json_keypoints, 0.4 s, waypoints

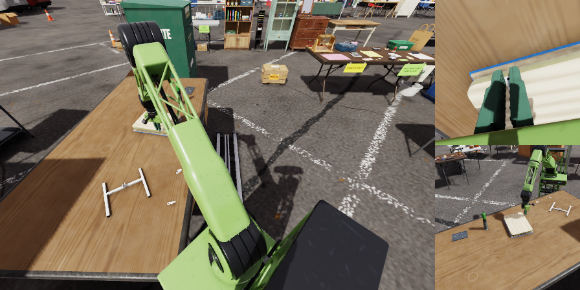R 918 -182 53, 0 -1 -100, 85 52 0, 8. Base. Camera -1 138 790, 51 -49 -71, -70 -72 0
{"arm": {"points": [917.9, -181.4, 173.5, 906.1, -189.8, 53.5, 930.0, -175.2, 53.4]}, "base": [0.0, 0.0, 0.000]}

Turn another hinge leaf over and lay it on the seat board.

{"arm": {"points": [862.7, -192.7, 206.4, 829.1, -199.7, 86.5, 896.1, -188.2, 86.3]}, "base": [-0.4, -0.2, 0.000]}
